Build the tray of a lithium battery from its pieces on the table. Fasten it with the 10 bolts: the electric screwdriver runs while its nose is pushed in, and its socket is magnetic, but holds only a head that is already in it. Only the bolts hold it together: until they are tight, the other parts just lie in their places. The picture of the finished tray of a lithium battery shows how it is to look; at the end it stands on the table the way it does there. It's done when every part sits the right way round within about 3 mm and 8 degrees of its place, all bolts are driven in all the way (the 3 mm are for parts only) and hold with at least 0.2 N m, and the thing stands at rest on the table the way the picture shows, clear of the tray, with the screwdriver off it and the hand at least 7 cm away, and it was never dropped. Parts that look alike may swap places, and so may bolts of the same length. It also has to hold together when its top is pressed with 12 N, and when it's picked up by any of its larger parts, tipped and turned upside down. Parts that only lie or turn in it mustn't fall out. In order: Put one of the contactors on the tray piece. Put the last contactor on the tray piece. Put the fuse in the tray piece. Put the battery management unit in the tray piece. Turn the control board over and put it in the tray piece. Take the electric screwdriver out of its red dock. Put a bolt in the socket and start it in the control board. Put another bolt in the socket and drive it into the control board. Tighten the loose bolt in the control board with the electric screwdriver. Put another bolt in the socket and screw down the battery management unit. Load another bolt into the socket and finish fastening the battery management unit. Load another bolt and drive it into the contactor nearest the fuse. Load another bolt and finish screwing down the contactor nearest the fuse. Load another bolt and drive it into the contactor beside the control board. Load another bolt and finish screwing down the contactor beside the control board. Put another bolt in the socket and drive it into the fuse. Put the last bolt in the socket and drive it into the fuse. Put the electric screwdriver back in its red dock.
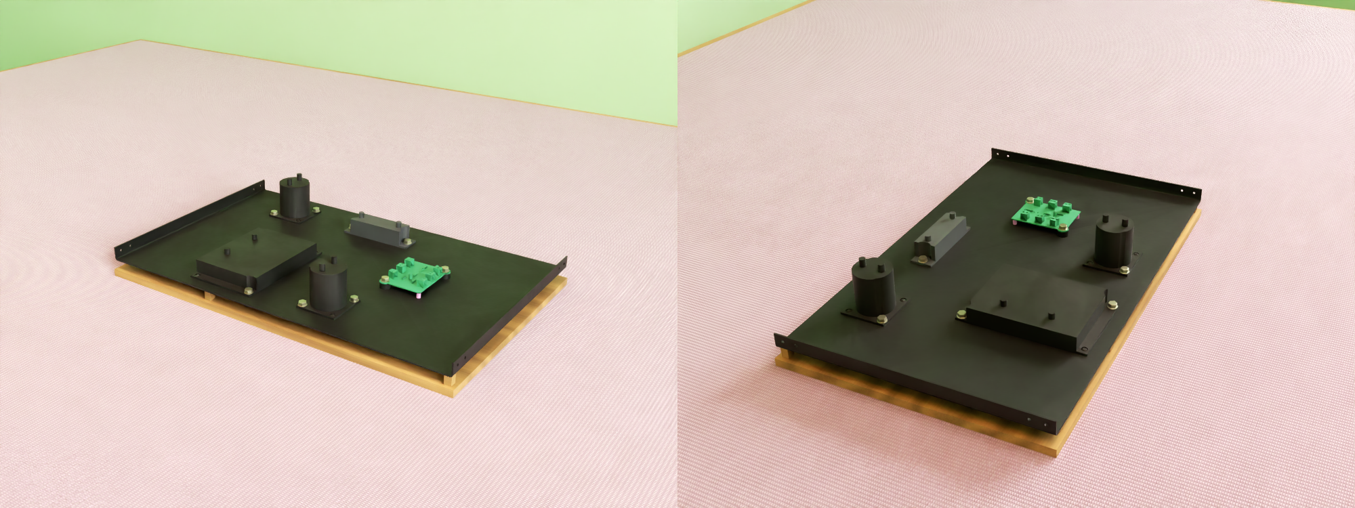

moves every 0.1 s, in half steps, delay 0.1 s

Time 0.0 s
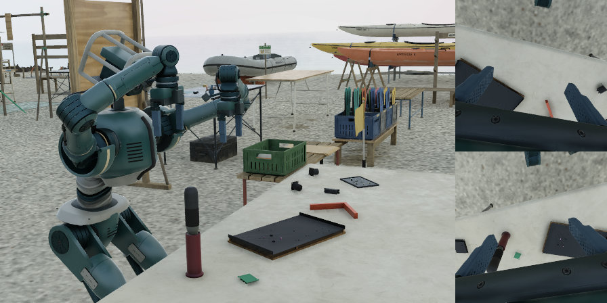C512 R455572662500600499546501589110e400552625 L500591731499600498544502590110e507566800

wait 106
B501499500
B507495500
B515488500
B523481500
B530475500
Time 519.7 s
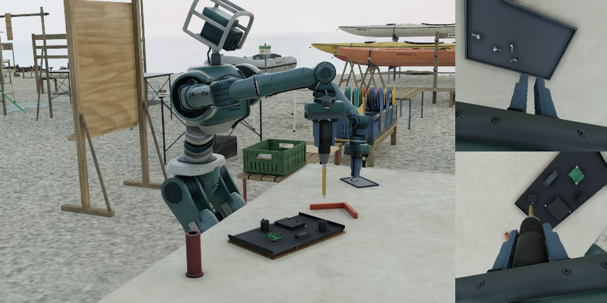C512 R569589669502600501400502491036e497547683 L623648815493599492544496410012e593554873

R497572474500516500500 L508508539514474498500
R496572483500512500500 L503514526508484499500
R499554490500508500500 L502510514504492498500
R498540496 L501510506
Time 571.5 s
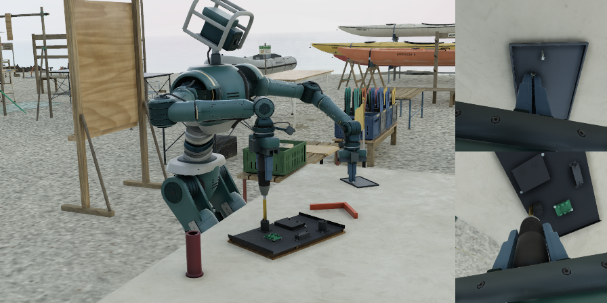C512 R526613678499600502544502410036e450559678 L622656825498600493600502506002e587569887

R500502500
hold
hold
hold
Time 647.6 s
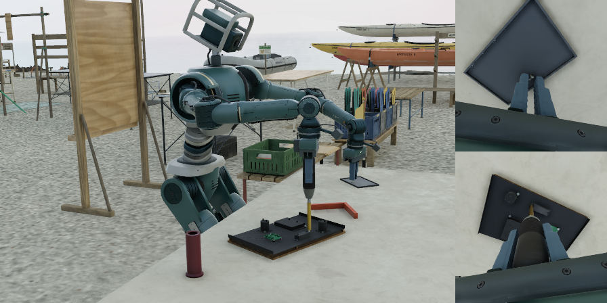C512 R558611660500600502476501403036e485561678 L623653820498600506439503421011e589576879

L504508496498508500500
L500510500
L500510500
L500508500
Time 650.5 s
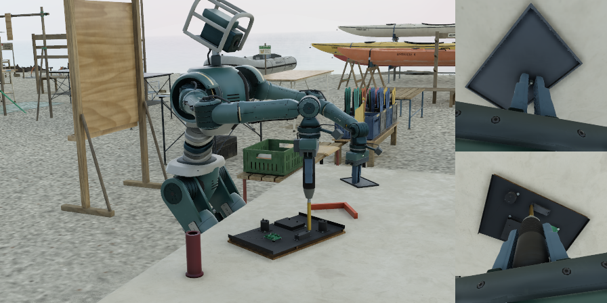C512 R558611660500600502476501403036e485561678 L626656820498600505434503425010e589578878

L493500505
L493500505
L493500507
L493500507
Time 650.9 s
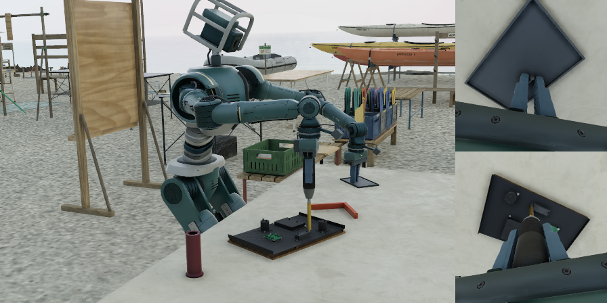C512 R558611660500600502476501403036e485561678 L624656821498600505434503425010e588578880

L495500506
L498502504
hold
hold
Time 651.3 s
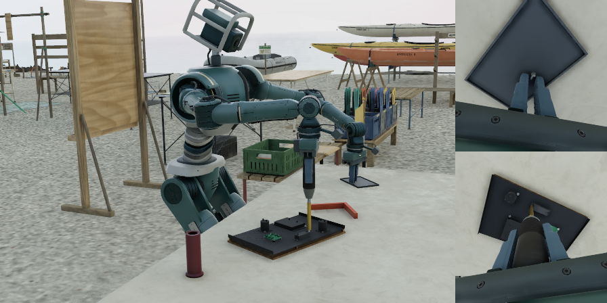C512 R558611660500600502476501403036e485561678 L623656822498600505434503425010e588577881

L498502500500500500497
L498502500500500500504
hold
hold
L502502502
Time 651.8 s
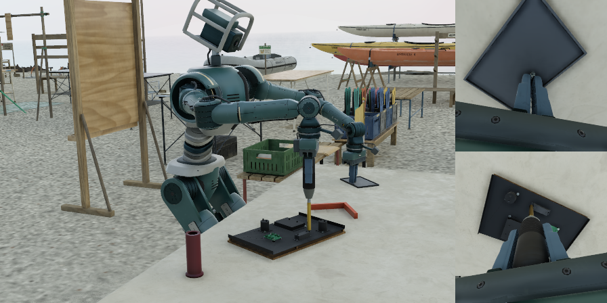C512 R558611660500600502476502403036e485561678 L623656822498600505434503425005e588577881

hold
L502502500502500500495
hold
hold
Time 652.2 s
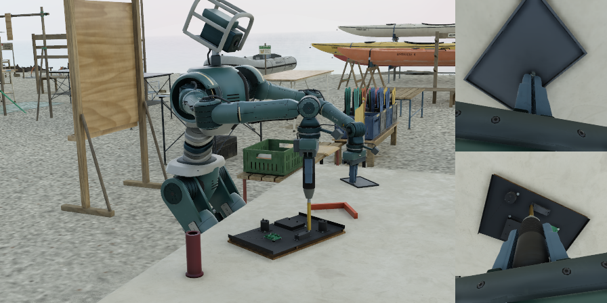C512 R558611660500600502476501403036e485561678 L623656822498600505434503425002e588577881

hold
hold
hold
hold
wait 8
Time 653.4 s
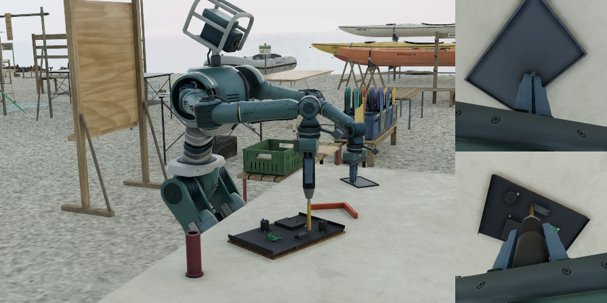C512 R558611660500600502476501403036e485561678 L623656822498600506434503425002e588577881

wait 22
R500498500
R498500498
R496504498
hold
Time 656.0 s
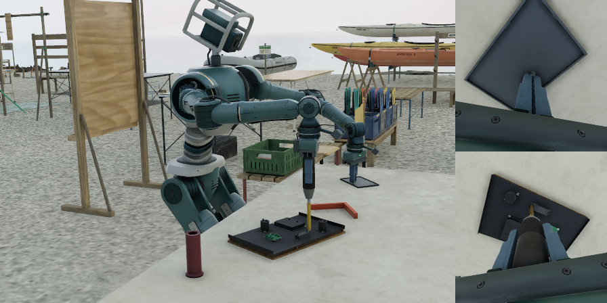C512 R558611660500600502476501403036e485562678 L623656822498600506434503425002e588577881

R500502500
R500502500
R500504500
R500502500
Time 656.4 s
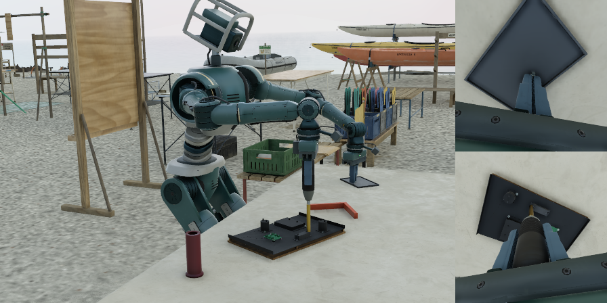C512 R557612660500600502476501403036e484562678 L623656822498600506434503425002e588577881

R502502500
R502502502
R500502502
hold
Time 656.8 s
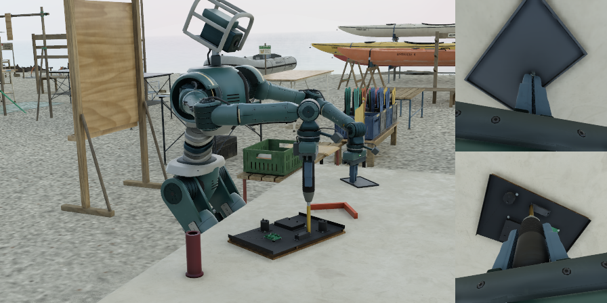C512 R557613660500600502476501403036e484562678 L623656822498600506434503425002e588577881

R500498500
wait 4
R500498500
R500504500
R500508500
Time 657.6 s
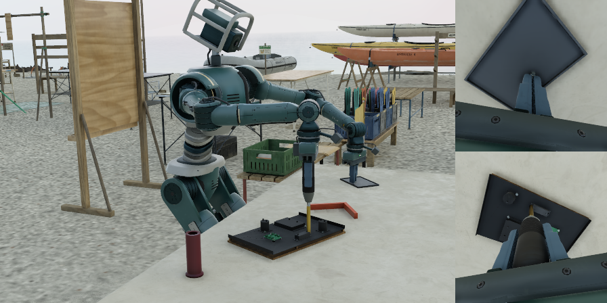C512 R557613660500600502476501403036e484562678 L623656822498600506434503425002e588577881

R500510500
R500512500
hold
hold
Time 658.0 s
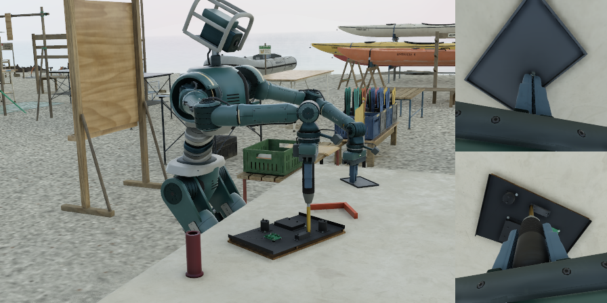C512 R557614660500600502476501403036e484563678 L623656822498600506434503425002e588577880

R500510500 L502502500500500500500
hold
hold
R500510500
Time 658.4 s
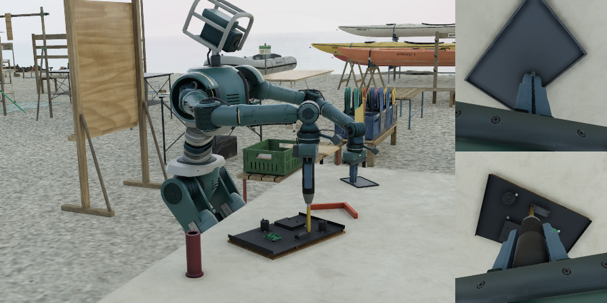C512 R557615660500600501476501403036e484563678 L623656822498600505434503425002e588577880

hold
hold
R500510500
hold
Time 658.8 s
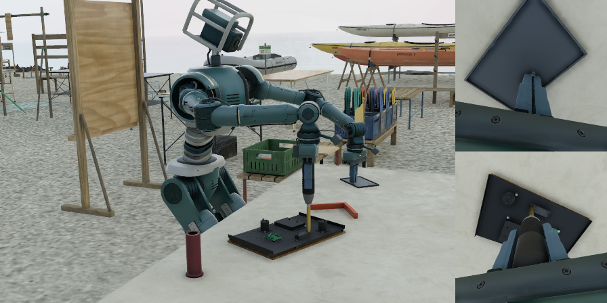C512 R557615660500600501476501403036e484563678 L623656822498600505434503425002e588577880

R500510500
hold
R500512500
hold
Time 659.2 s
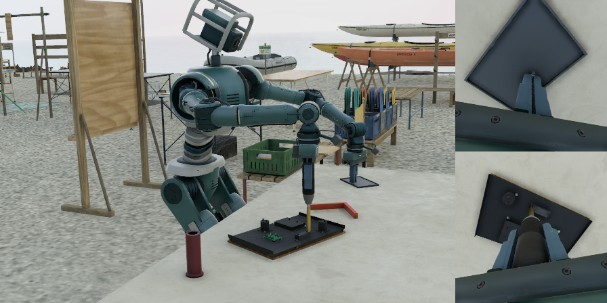C512 R557615660500600501476501403036e484563678 L623656822498600505434503425002e588577880

R500510500
hold
hold
R500510500
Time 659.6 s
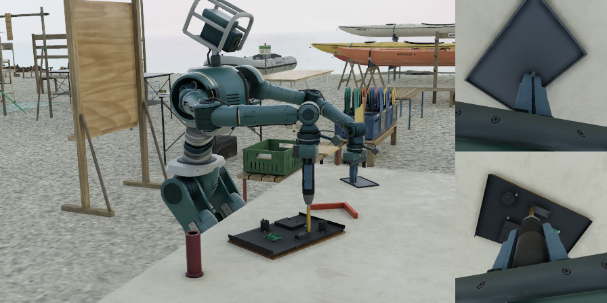C512 R557615660500600501476501403036e484563678 L623656822498600505434503425002e588577880

hold
hold
R500512500
hold
